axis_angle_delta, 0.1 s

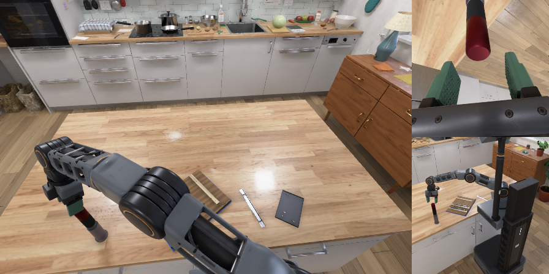R 362 552 267, -19 18 -97, -68 -73 0, 62. Base. Camera 23 161 829, 73 -5 -68, -7 -100 0

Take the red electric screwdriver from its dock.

position: 0.0 0.1 -0.7; gripper: 5.4
base: 0.0 0.0 0.0
